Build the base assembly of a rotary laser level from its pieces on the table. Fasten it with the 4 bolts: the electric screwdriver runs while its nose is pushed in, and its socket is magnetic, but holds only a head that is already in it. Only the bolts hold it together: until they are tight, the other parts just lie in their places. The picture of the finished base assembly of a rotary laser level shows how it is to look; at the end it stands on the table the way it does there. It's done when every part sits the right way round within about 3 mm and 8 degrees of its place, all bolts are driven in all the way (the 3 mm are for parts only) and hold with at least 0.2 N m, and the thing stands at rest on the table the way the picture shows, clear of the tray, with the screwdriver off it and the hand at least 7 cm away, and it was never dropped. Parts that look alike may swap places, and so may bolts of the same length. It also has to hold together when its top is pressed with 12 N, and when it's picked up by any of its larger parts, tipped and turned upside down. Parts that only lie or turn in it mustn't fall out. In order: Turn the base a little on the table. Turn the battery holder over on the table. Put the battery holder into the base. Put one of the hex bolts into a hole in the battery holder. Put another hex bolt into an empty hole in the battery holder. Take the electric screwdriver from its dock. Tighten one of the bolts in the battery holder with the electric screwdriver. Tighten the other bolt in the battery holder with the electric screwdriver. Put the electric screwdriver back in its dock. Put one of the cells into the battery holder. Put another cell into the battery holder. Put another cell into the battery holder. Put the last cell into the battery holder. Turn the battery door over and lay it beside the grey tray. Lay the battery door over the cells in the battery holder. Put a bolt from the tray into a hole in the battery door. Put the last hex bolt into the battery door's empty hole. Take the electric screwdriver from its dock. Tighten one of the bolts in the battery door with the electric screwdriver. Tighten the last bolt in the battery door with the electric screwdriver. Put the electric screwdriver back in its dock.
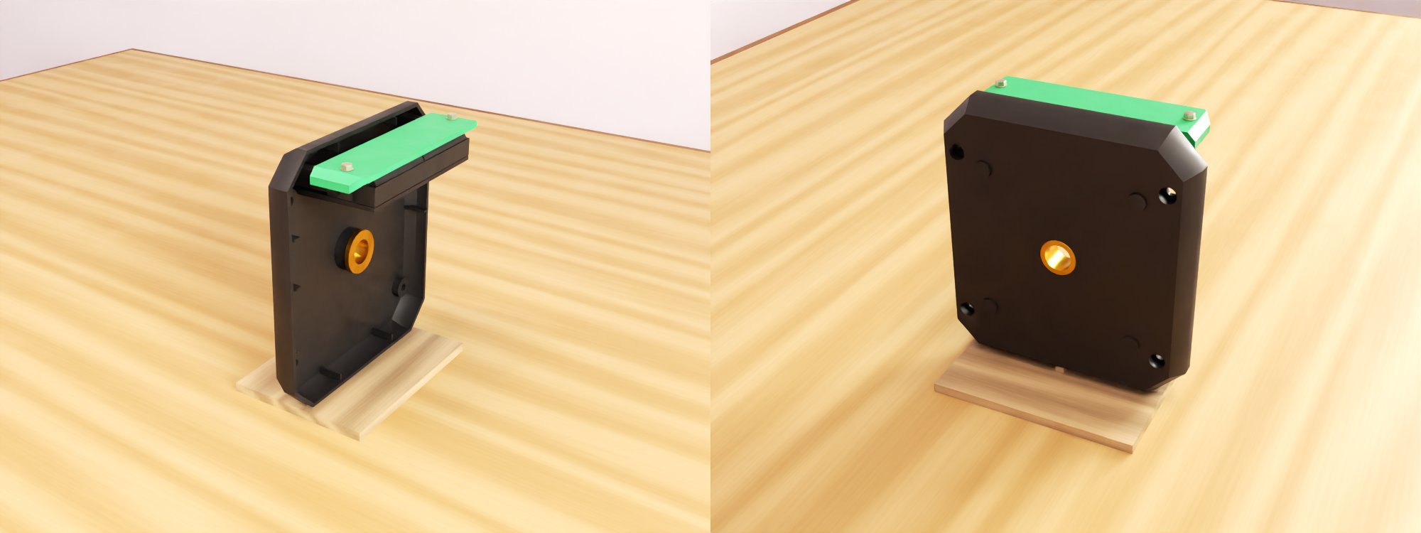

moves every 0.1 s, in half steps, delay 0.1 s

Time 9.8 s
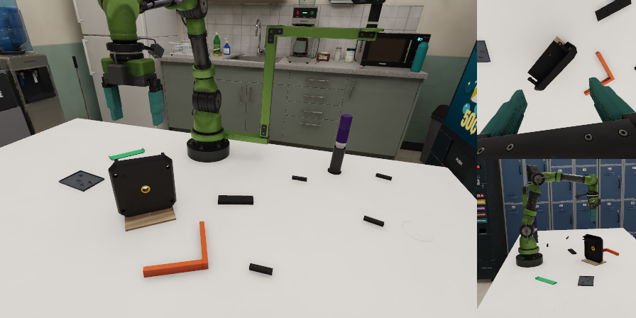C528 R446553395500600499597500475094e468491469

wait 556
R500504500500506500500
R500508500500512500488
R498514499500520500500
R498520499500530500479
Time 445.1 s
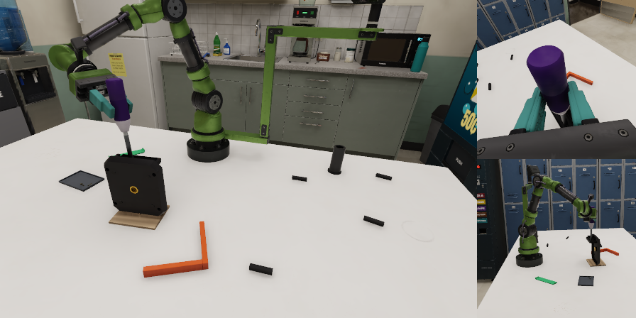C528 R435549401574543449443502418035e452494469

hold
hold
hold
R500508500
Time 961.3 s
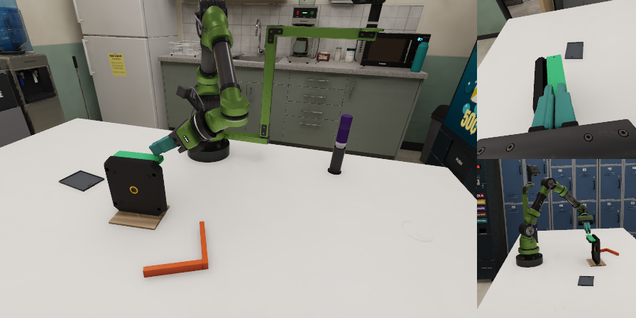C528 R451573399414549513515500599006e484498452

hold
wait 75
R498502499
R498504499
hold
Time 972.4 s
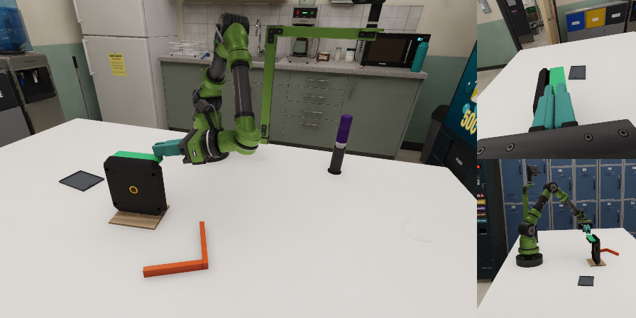C528 R452573399404522515515500599005e498506445

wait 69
R498498499
R497496501499500497500
R497496501498500492500
R497500501498500484500
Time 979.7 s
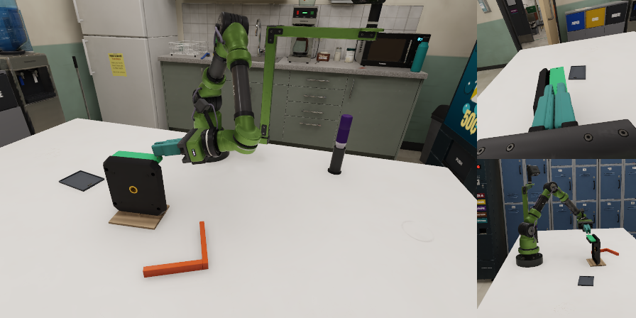C528 R452572399404523515515500599005e497506446

R496502499496500478500
R496502499495500472500
R496500499495500472500
R496500499496500478500
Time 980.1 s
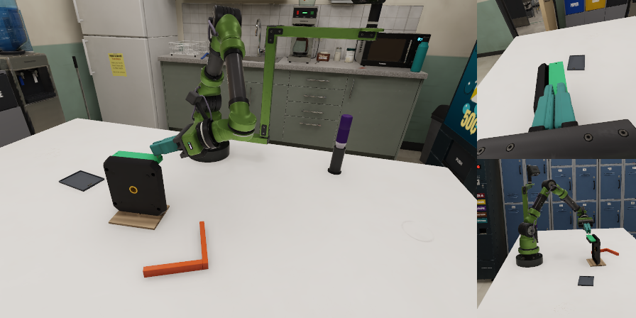C528 R451573399410541514515500599005e490500451

R500502500497500486500
R500504500500500493500
hold
hold
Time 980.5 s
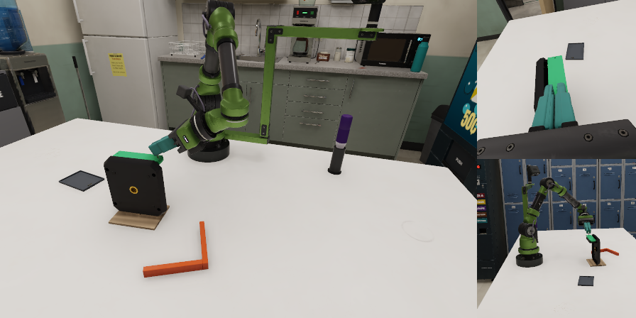C528 R451573399414549513515500599005e488499453

hold
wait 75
R502502501
R503504499
R503502499
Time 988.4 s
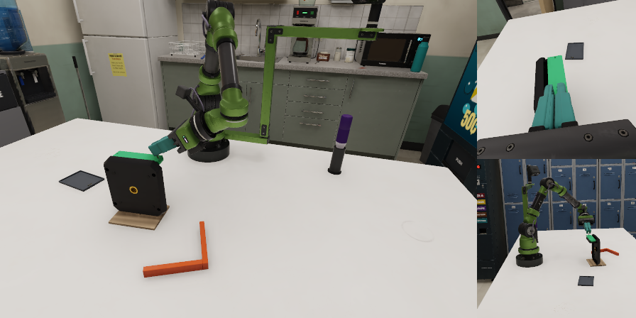C528 R451573399414549513515500599005e488499452

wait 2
R500500500
hold
R500502500
R500502500
hold
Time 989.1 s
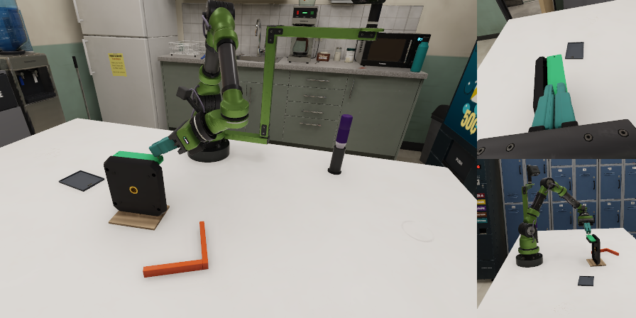C528 R451574399414549513515500599005e488499452

R497502501
hold
R497500501499500502500
R497500501501500506500
R500500500503500514500
R502500501502500518500
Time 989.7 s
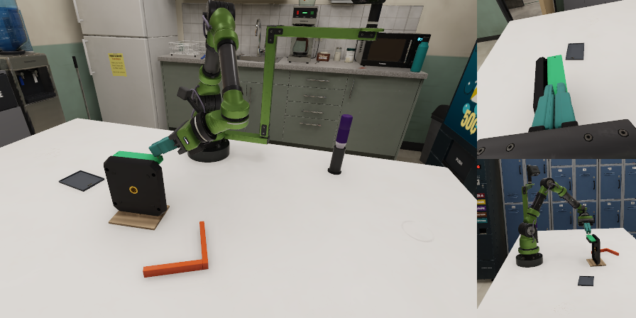C528 R451573399412546513515500599005e490500451

R503498499504500519500
R503496499504500519500
R503498499504500519500
R506498499502500518500
